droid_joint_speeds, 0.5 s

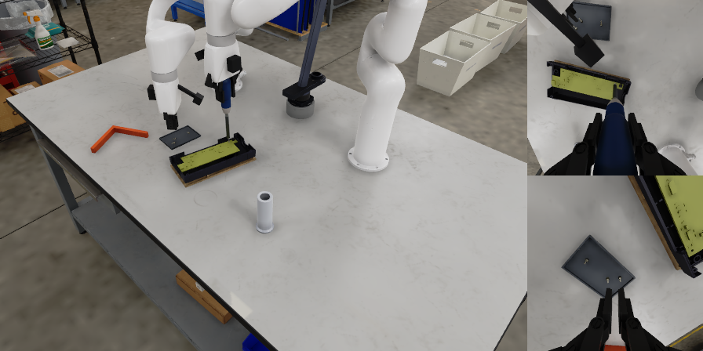R joints 23 0 0 145 2 32 -109, 426 -172 82, 3 3 -100, 76 65 5, 8. L joints 37 -5 14 125 2 60 -38, 330 -17 212, 0 0 -100, -100 -2 0, 34. Camera 1011 800 818, -54 -52 -66, -70 72 0

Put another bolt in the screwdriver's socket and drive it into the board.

[-0.01, 0.15, -0.02, 0.04, -0.42, -0.18, 0.29, 0.90, 0.00, 0.00, 0.00, 0.00, 0.00, 0.00, 0.00, 1.00]
